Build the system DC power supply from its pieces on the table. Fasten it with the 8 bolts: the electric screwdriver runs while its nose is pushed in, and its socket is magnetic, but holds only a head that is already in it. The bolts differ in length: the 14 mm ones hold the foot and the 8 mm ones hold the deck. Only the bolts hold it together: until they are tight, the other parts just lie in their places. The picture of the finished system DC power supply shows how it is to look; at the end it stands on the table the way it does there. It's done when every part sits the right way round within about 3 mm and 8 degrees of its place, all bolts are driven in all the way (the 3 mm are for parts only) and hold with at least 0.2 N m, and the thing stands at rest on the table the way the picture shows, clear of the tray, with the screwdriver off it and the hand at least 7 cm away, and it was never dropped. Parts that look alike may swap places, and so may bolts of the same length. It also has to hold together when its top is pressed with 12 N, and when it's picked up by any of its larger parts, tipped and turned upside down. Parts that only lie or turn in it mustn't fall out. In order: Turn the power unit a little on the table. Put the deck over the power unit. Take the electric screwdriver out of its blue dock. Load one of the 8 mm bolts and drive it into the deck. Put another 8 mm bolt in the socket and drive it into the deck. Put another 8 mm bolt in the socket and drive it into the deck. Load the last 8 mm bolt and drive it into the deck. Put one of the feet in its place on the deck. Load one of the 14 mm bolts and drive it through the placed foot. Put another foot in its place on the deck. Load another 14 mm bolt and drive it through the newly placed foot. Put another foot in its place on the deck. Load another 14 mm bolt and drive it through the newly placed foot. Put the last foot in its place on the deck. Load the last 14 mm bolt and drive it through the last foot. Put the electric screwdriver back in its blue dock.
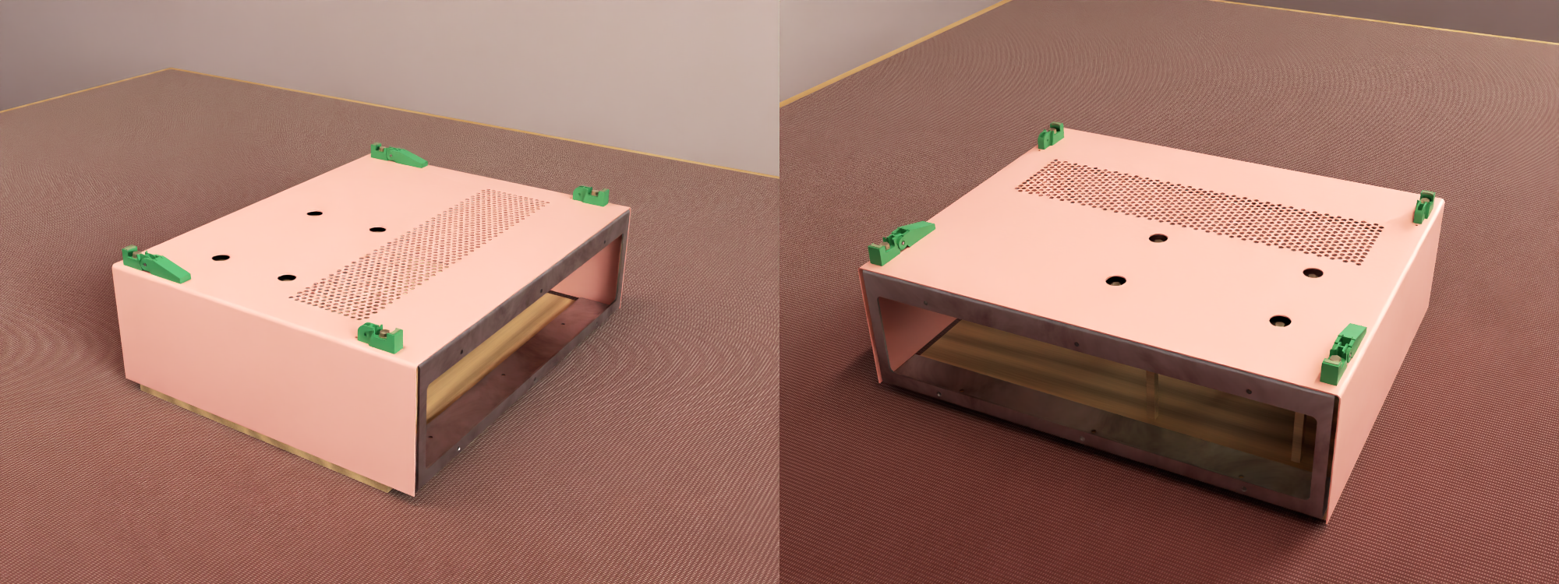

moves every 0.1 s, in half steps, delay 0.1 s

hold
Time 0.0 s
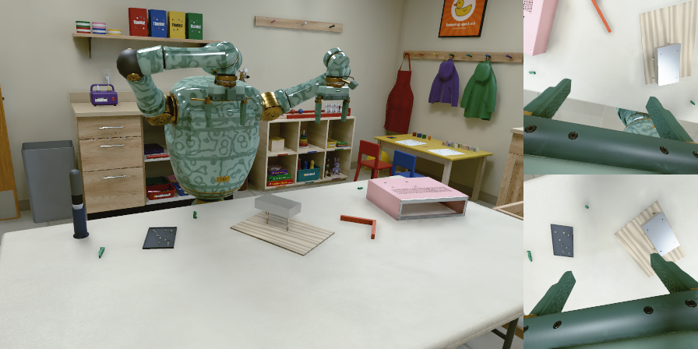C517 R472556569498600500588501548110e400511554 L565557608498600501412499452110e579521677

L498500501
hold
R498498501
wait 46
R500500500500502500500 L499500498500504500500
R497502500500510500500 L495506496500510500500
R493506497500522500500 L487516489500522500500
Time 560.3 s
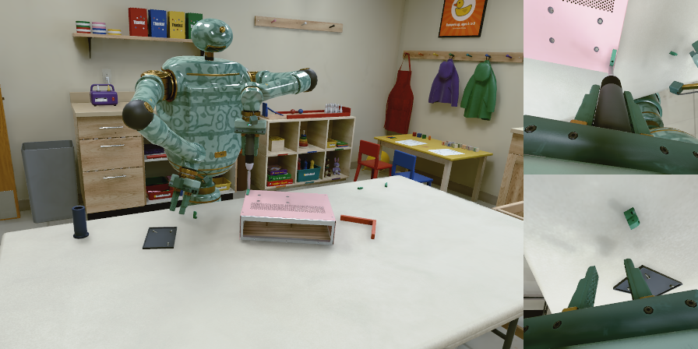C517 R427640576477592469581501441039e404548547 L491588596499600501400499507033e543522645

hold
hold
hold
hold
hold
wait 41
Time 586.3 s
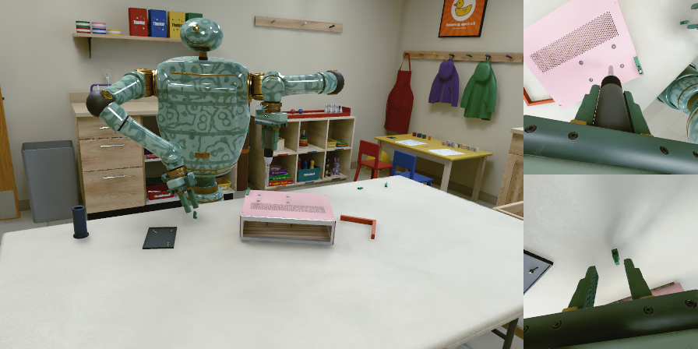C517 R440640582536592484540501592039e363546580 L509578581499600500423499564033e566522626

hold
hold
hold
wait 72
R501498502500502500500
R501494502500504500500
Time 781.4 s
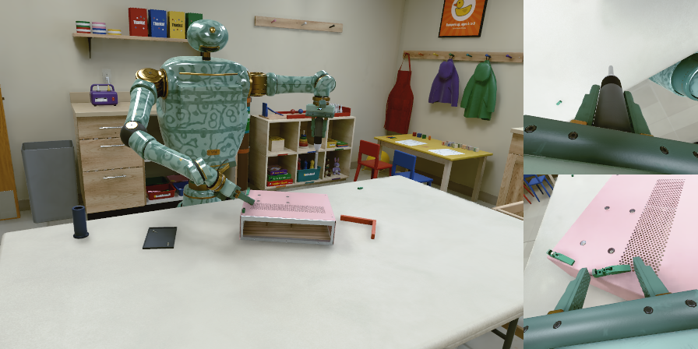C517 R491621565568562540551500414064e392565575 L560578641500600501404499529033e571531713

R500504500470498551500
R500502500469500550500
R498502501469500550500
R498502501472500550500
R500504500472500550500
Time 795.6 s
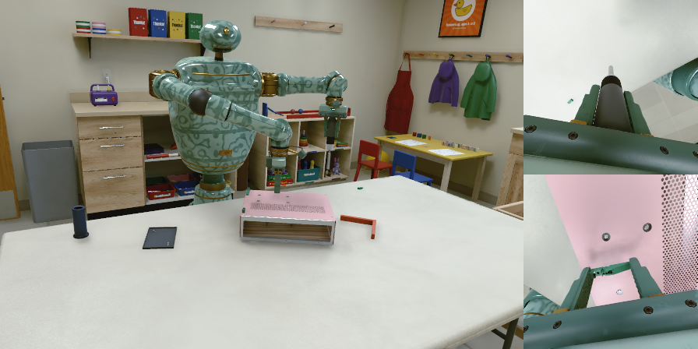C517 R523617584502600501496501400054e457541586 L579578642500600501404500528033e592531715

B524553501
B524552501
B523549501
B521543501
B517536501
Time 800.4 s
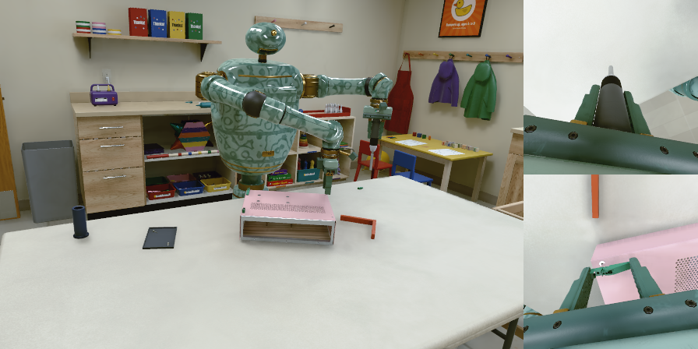C517 R564619587502600501497501400054e494542588 L619578645500600501404499528033e629531717

R498524497
R498522497
R497516500500500500500
R498510501
hold
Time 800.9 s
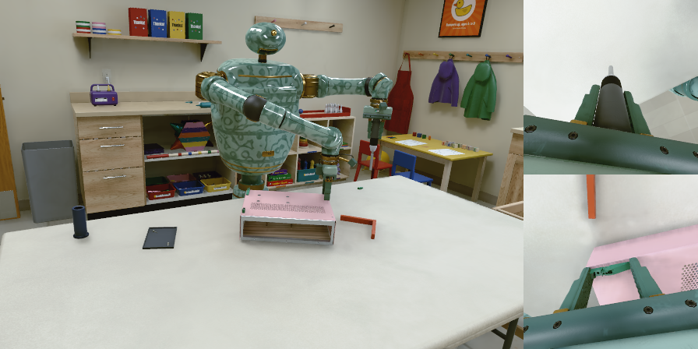C517 R563623586502600501496501400054e495545589 L619578645500600501404499528033e629531717

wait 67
R500502500
R500498500
hold
R500496500500500500514
R498498501500500500509
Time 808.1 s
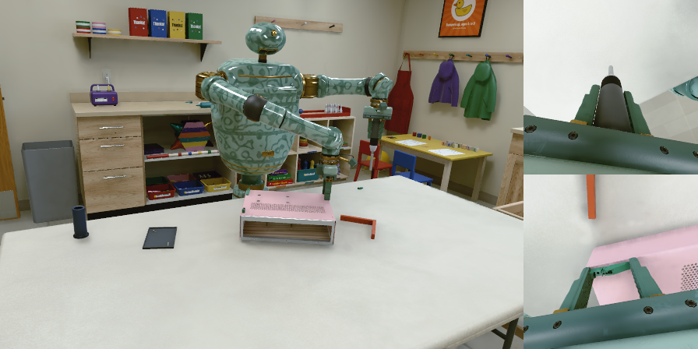C517 R564623586501600501496501400069e495545589 L619578645500600501404499528033e629531717

R498498501
R497496500
R499492498
R497484500
R493478500500504500500
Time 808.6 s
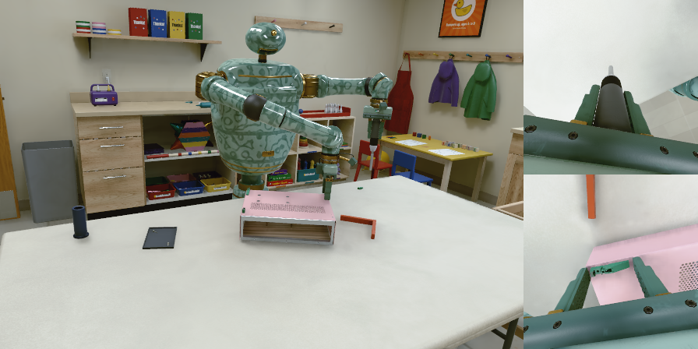C517 R563621586501600501496501400063e495543589 L619578645500600501404499528033e629531717

R478474496500514500500
R461476491500524500500
R441482484500540500500
R423492479500554500500
R411494476501562502500
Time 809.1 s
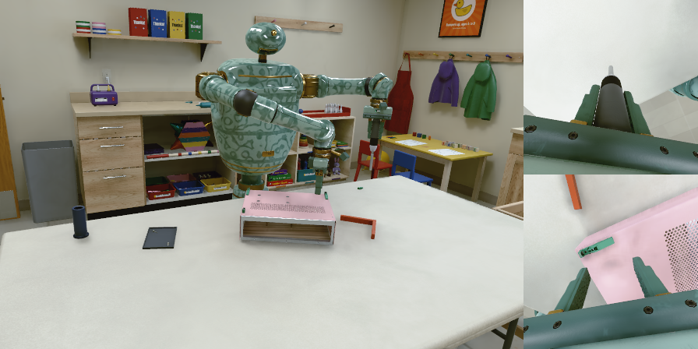C517 R551616583502600500468501405063e483539580 L619578645500600501404499528033e629531717

R404496476501564502497
R400496474501566502507
R398496472501568502493
R399494470500568500500
R399492470498566501493
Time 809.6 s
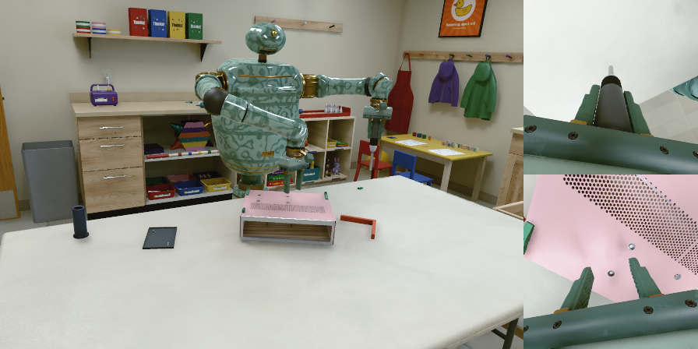C517 R525615576503600499419502441053e457538571 L619578645500600501404499528033e629531717

R400496474500566503500
R402498475501566502492
R404500476501568502500
R404500476501568502492
R404500476501566502500
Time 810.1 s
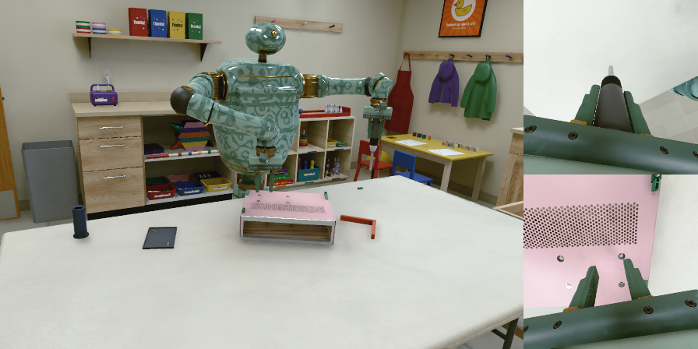C517 R499614570502600498400502499030e430539572 L619578645500600501404499528033e629531717

R403500472500566500492
R402506470498566501500
R400512471500566503493
R401520476501564502500
R401526476500566500495
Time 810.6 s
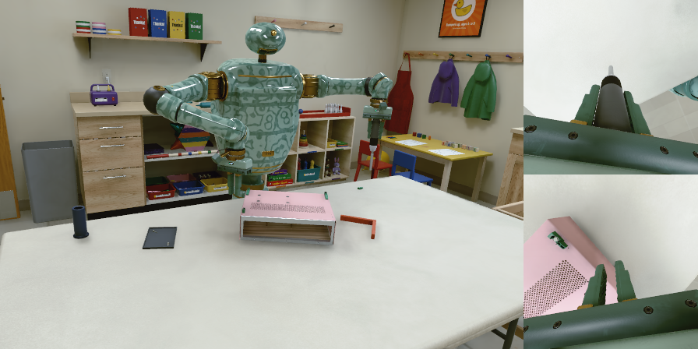C517 R473617563500600498418501557015e407540581 L619578645500600501404499528033e629531717

R402534475500566500500
R401538473498566501500
R404540473498566501500
R407538474500566500500
R406536477500566500500
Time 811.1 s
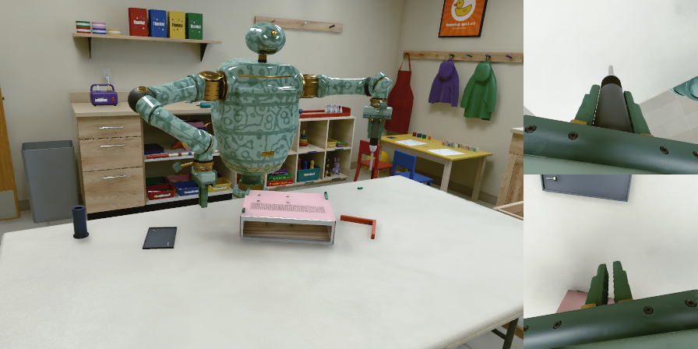C517 R448627557499600498466501594009e393542591 L619578645500600501404499528033e629531717

R405536478500566500500
R404536476500566500500
R401536473498564501500
R410534474498558501500
R425532475500548500500
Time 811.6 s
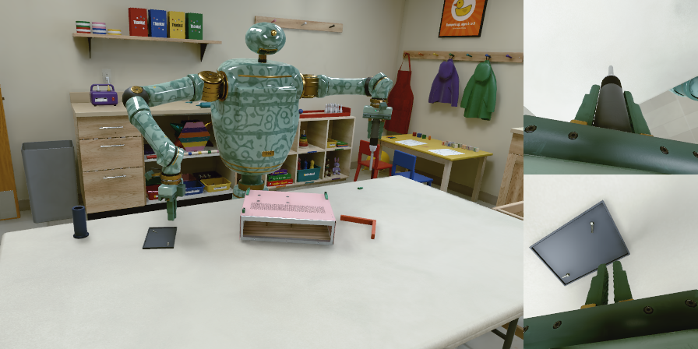C517 R423637550498600499524501597009e387542597 L619578645500600501404499528033e629531717

R450528482500534500500
R470524490498520501500
R486516495498510501500e505500494
R496510501
R500504500
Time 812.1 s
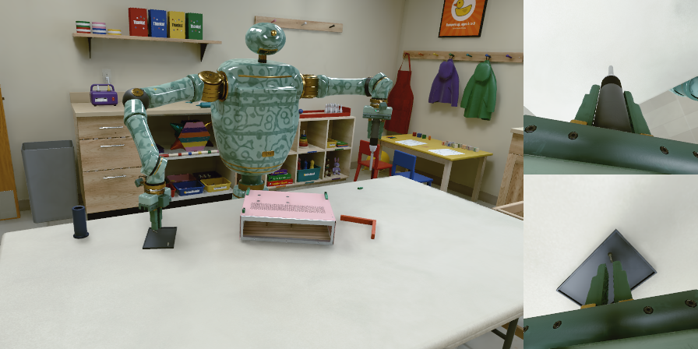C517 R416642547498600499541502591009e388544596 L619578645500600501404499528033e629531717

hold
hold
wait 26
R500502503
R500504503
R498508504
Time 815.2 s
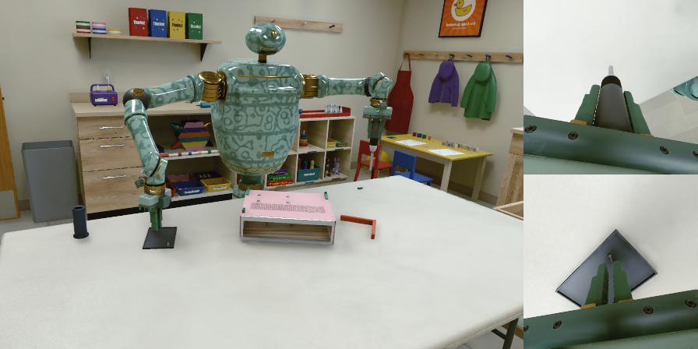C517 R416643548498600499541502591009e388544596 L619578645500600501404499528033e629531717

R498512504
R498514504
R498512504
R498508501
R498506501
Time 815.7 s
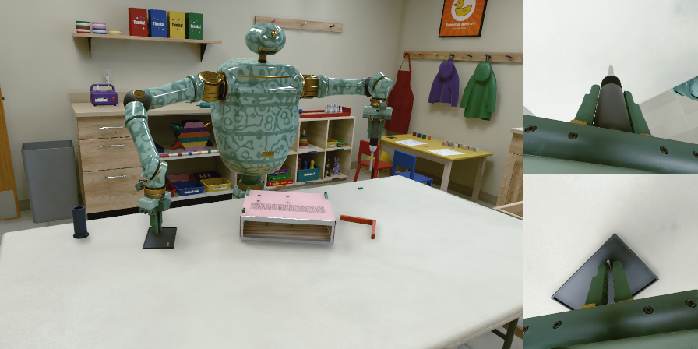C517 R415646548498600499541501591009e389545596 L619578645500600501404499528033e629531717

hold
hold
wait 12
R500500500500500500497
hold
R500500500500500500497
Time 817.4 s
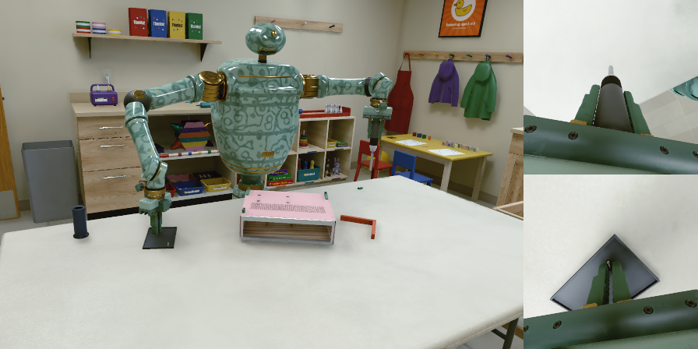C517 R415647548498600499541502591003e389545596 L619578645500600501404499528033e629531717

hold
hold
R500500500500500500509
hold
hold
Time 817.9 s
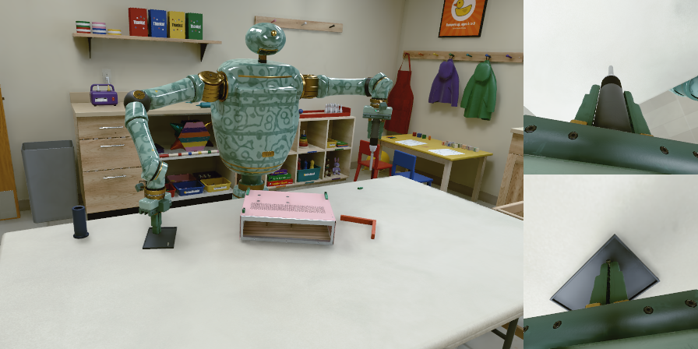C517 R415647548498600499541501591002e389545596 L619578645500600501404499528033e629531717

hold
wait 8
R498500501500500500505
hold
hold
hold
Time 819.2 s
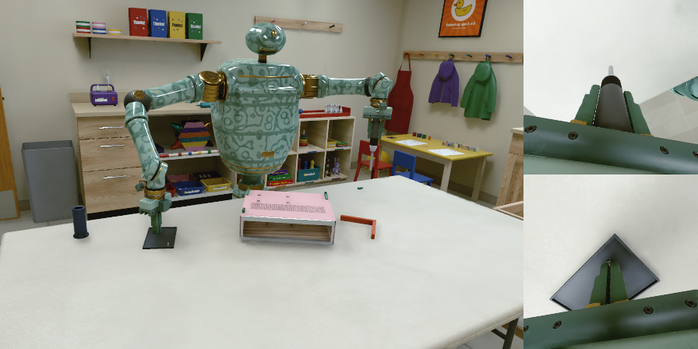C517 R415647548498600499541501591002e389545596 L619578645500600501404499528033e629531717

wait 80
R500496500 L493496497
R499490498 L484494492
R503482500500496497500 L469492481
R511474505501488494500 L453492470
R525470511503474490500 L436488460
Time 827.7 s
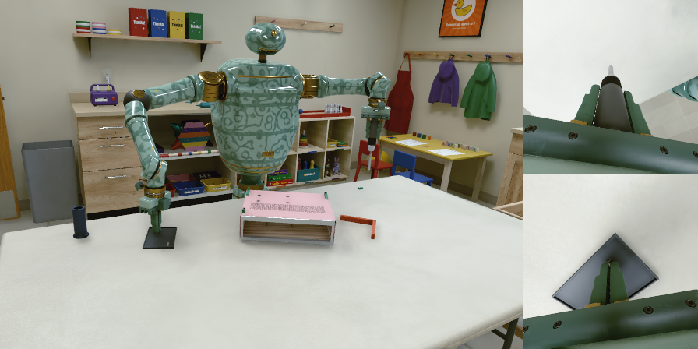C517 R416644548499600499539501592002e388544597 L615577642500600501404500528033e630530712

R543468515505460486500 L426486452
R556470519506446481500 L424486449
R564472523507436475500 L424486449
R569474524504432472500 L421486446
R571474523500432470500 L420486444
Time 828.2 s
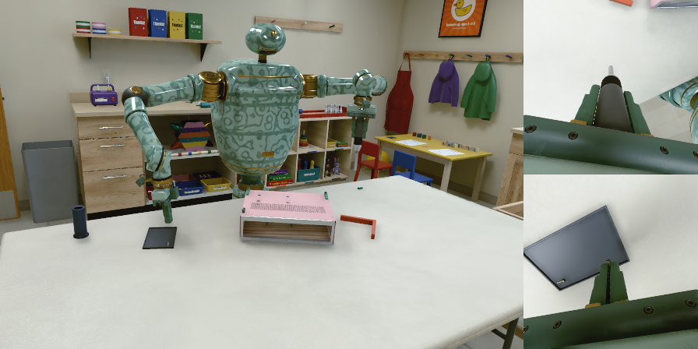C517 R428636553514599507494494600002e387542597 L595574629500600501404500528033e629527691

R568472522496432468500 L422486443
R569470524495434466500 L423482445
R569468524493434466500 L422482448
R569468524490436463500 L422482448
R568468525487436462500 L421482449
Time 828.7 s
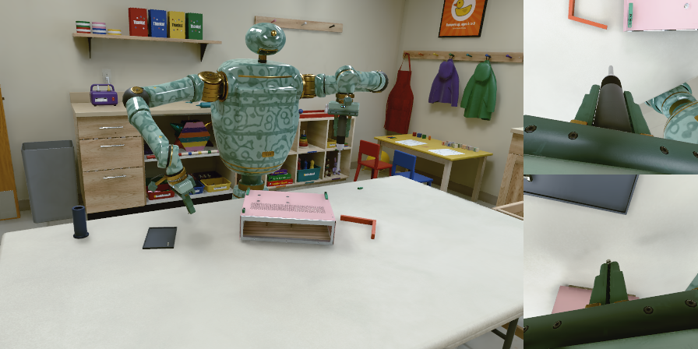C517 R446629558535592517437509577002e389543596 L574571615500600501404500528033e619521668

R566470523483438460500 L419482450
R566468523482440459500 L418482451
R568466525479442458500e512502489 L415484448
R569466527477444458500 L417484444
R572466527474446454500 L420482444
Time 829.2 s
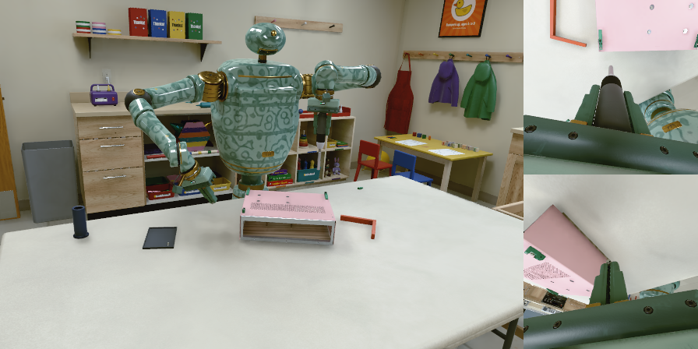C517 R464621564553580528416546530002e392544593 L552567601500600502404499528033e603515649

R572468527473448453500 L428482449
R570470525470450452500 L435484455e437500457
R569470524468454452500 L450488465
R568470522466456450500 L468492476
R566472523465458449500 L486496488
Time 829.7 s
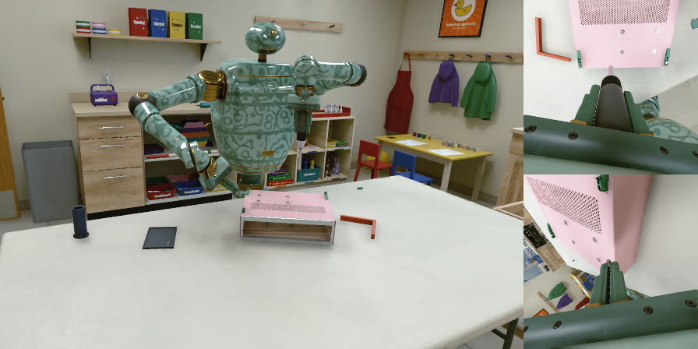C517 R483614570569562537442578478002e397549590 L535564589500600501404499528033e587514638

R566474523462462448500 L496496495
R564474523461464447500
R561474523460466445500
R562476524457470445500
R565480525457474445500
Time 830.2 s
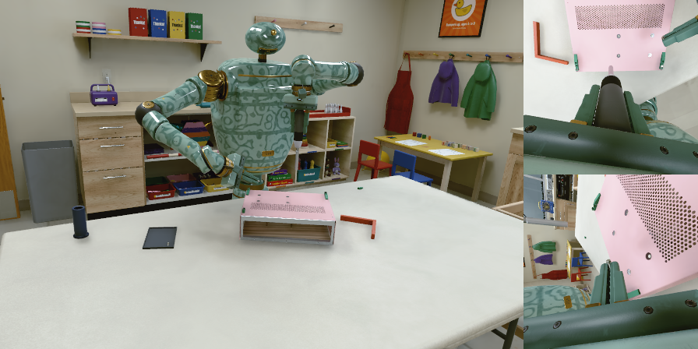C517 R501607575580541545496578437002e403557588 L534564588500600501404499528033e587514638

R566486523457476445500
R567494521454480444500
R567502521454484444500
R568508522454486444500e552560507
R565514522458490449500
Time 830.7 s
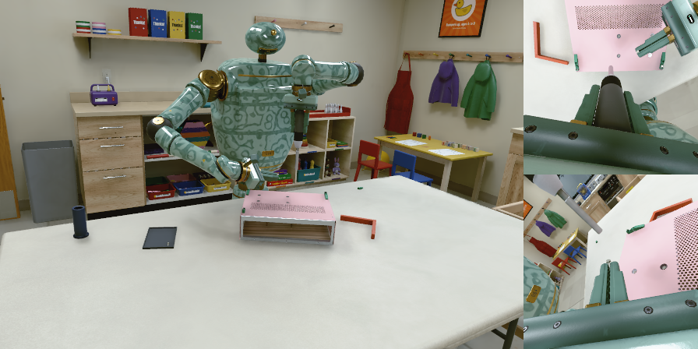C517 R519605580585518549541536416002e415572589 L534564588500600501404499528033e587514638

R561516520463494455500
R551512520474496467500
R540506521484498482500
R528502514491500491500
R515502511
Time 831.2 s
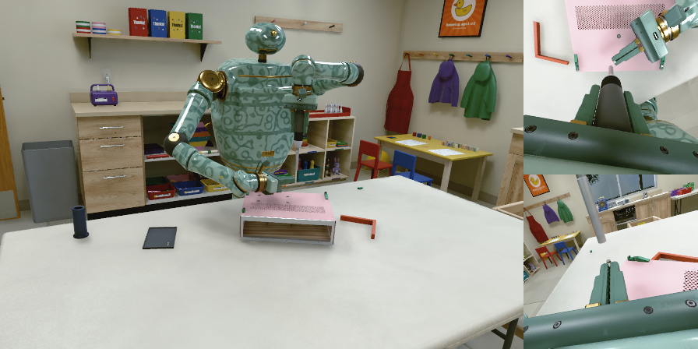C517 R533608585586504551551500414002e426582591 L534564588500600501404499528033e587514638

R507500507
hold
hold
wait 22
L500498500
L503504500
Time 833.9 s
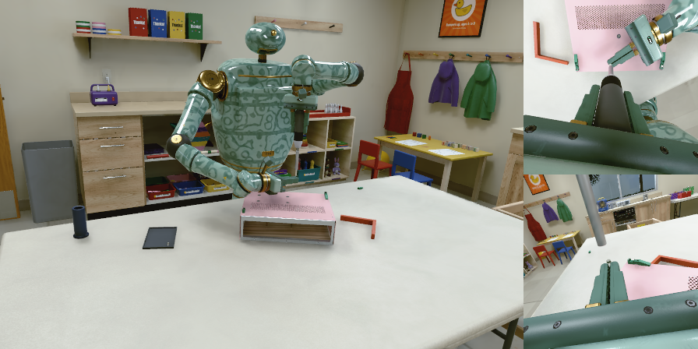C517 R535608586586504551551500414002e426582591 L534564588500600501404499528033e587514638

L503514500
L502520503
L501520504
L502516503
R500498503 L503512500
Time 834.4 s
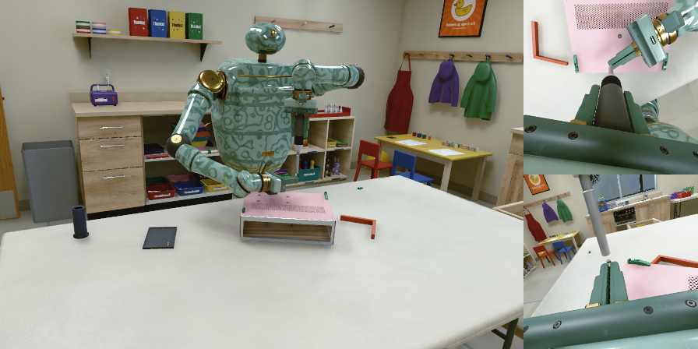C517 R535608586586504551551500414002e426582591 L535569588499600501404499528033e588518638

L502506499
L500504500
L498502501
hold
hold
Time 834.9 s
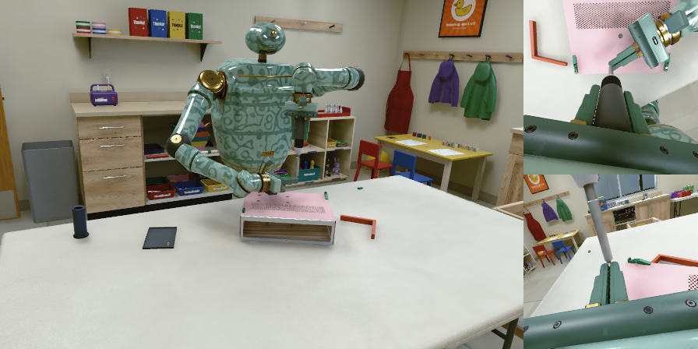C517 R535608586586505551551500414002e426582591 L535570588500600501404499528033e588518638

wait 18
L500498503
L500496503
L497496502
L497500502
L497506502
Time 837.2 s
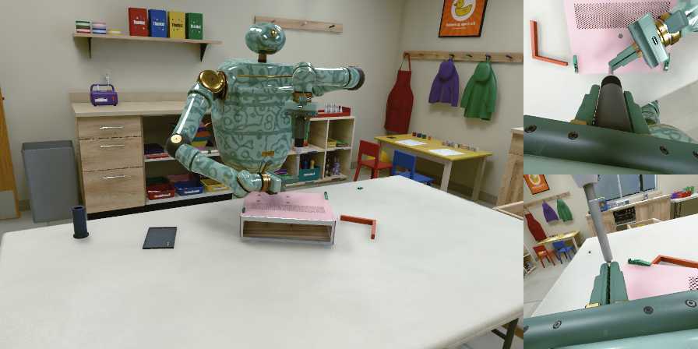C517 R535608586586504551551500414002e426582591 L535569588500600501404499528033e588518638

L500510503
L501512502
L501512502
hold
L500504503
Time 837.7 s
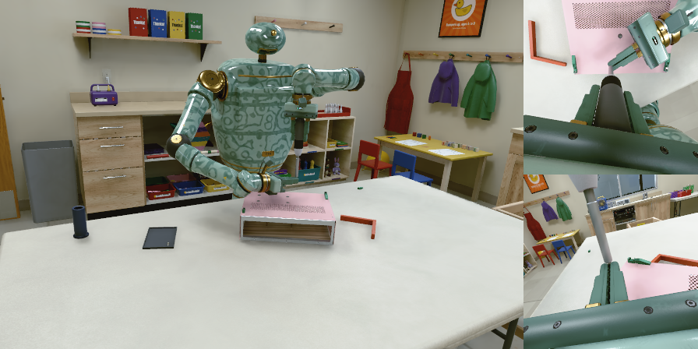C517 R535608586586505551551500414002e426582591 L535571588499600501404499528033e588519638

L500500503
R500496500500500497505 L500496503
R500496500 L501494502
L498494501
R498498501 L498496501
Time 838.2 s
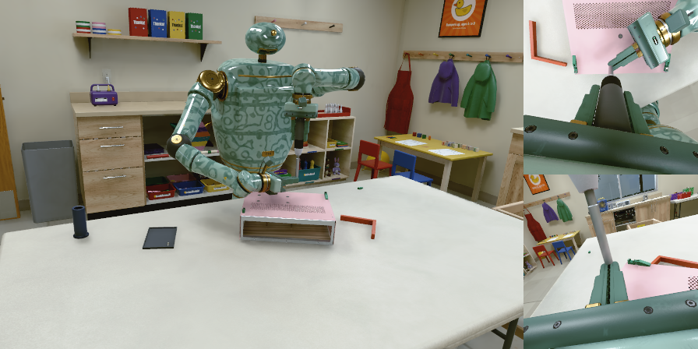C517 R535608586586504551551499414002e426583592 L535571588499600500404499528033e588519638

hold
hold
hold
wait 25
R498500501501500502514
R498500501501500502512
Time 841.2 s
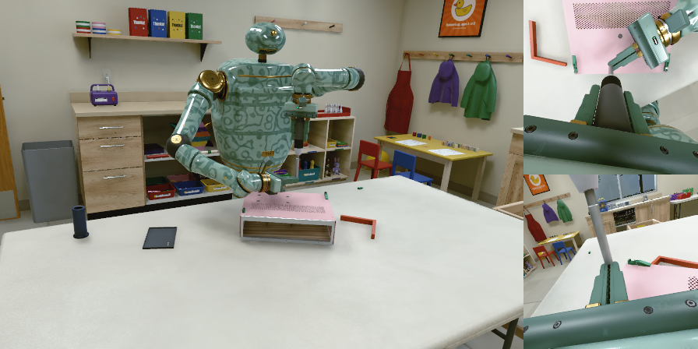C517 R535608586586504551551499414003e426582592 L535571588499600501404499528033e588519638

hold
R497498500
R493498497
R486496495498500501500
R478494494498500504500
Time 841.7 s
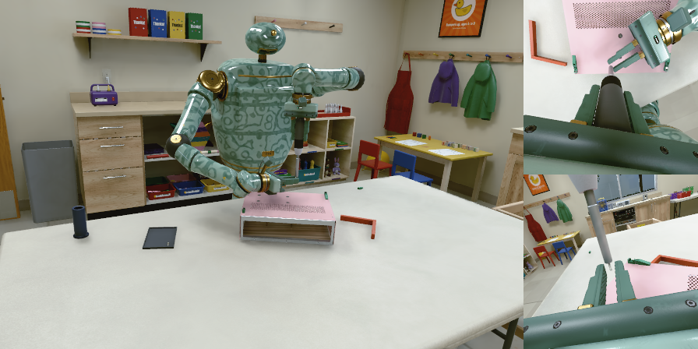C517 R534608586586504551551500414014e425582591 L535571588500600501404499528033e588519638

R467492489498500511500 L504496502
R454492484498500524500 L510496503
R447490482497502537500 L522498504
R441490481495506548500 L538502505
R437490481494508556500 L559510506
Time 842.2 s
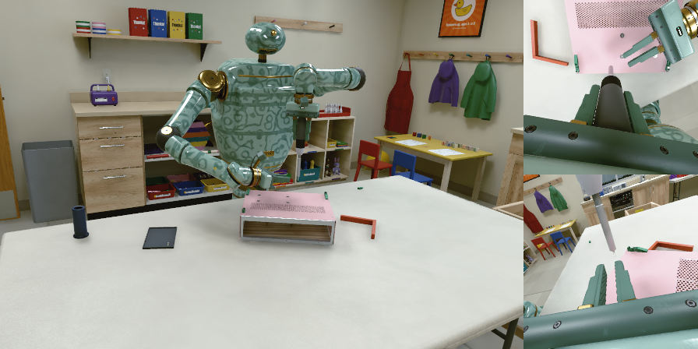C517 R523606582584523549549509413014e413569587 L538571589500600501404499528033e592519640

R434490481494510559500 L573518509
R433492479494512559500 L580524511
R430492479491514559500 L579524510
R428492479489516560500 L565522507
R426490477488518558500 L547520508
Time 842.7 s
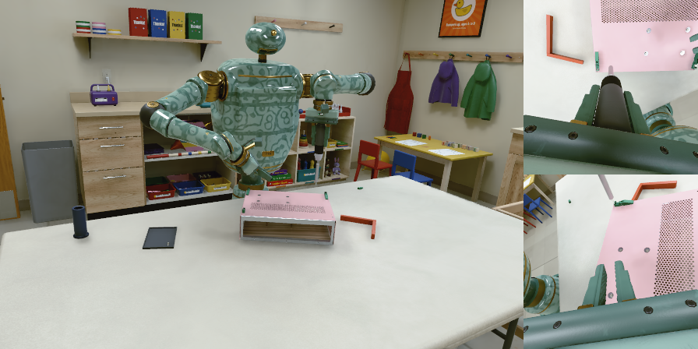C517 R505603576565566537529524407014e404549584 L558577590499600501404499528033e604525648

R428488476487520557500 L529516506
R428486476484522556500 L514510505
R424486476481524556500 L505504504
R423484479480524554500e501460494
R429484480481522549500
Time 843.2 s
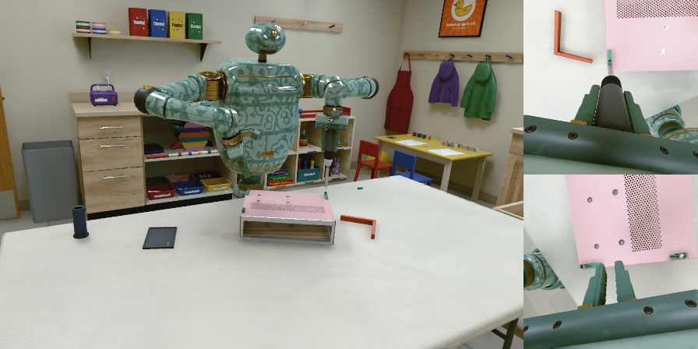C517 R486600570530594516497517402014e401538584 L564581591500600501404499528033e607527650

R437484481482520543500
R452488485486516532500
R469492491491510521500
R485496496495504511500
hold
